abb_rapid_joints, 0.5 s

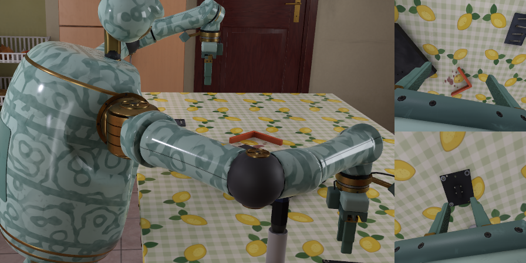R joints 107 74 -90 98 -125 109 17, 515 -445 71, 0 0 -100, -47 -88 0, 40. L joints 124 56 -85 82 152 -141 59, 569 380 233, 0 0 -100, 40 92 0, 110. Torso joints 167. Base. Camera -174 -1228 617, 39 87 -31, 92 -39 4
T_ROB_R: MoveAbsJ [106.8,74.1,-90.1,97.8,-125.1,108.9,16.7], vmax, fine, tool0;
T_ROB_R: g_MoveTo 40.5;
T_ROB_L: MoveAbsJ [123.8,55.7,-85.2,82.5,151.9,-141.0,59.3], vmax, fine, tool0;
T_ROB_L: g_MoveTo 109.9;
Set_torso [167.1];
Set_base [0.0,0.0,0.0];

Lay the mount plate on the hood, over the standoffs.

T_ROB_R: MoveAbsJ [101.1,72.3,-90.1,94.6,-123.9,101.2,19.0], vmax, fine, tool0;
T_ROB_R: g_MoveTo 28.5;
T_ROB_L: MoveAbsJ [123.8,55.7,-85.2,82.4,151.9,-141.0,59.3], vmax, fine, tool0;
